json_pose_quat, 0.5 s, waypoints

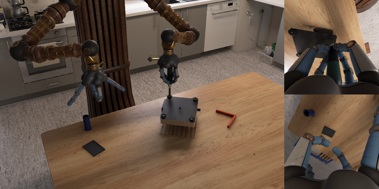R 602 -291 1060, 0 0 -100, 100 -2 0, 16, tips 0 -18 163, 146 0 157, 0 17 163, -144 0 160. L 539 183 1012, 2 2 -100, -97 -24 -2, 22, tips 0 20 177, 13 -9 176, -12 -21 177, -26 12 176. Base. Camera 1850 -609 1832, -78 36 -51, 44 90 -4
{"right": {"position": [0.602, -0.291, 1.060], "rotation": [0.001, -0.713, -0.701, 0.002], "gripper": 0.016, "thumb": [0.000, -0.018, 0.163], "index": [0.146, 0.000, 0.157], "middle": [0.000, 0.017, 0.163], "ring": [-0.144, 0.000, 0.160]}, "left": {"position": [0.539, 0.183, 1.012], "rotation": [0.012, -0.788, 0.616, -0.001], "gripper": 0.022, "thumb": [0.000, 0.020, 0.177], "index": [0.013, -0.009, 0.176], "middle": [-0.012, -0.021, 0.177], "ring": [-0.026, 0.012, 0.176]}, "base": [0.000, 0.000, 0.000]}

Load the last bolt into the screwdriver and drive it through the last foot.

{"right": {"position": [0.603, -0.291, 1.059], "thumb": [0.000, -0.017, 0.162], "ring": [-0.146, 0.000, 0.157]}, "left": {"position": [0.539, 0.182, 1.005], "rotation": [0.011, -0.788, 0.616, 0.003], "gripper": 0.006, "thumb": [0.004, 0.001, 0.165], "index": [-0.015, -0.001, 0.156], "middle": [-0.001, 0.017, 0.149], "ring": [0.002, -0.004, 0.159]}}
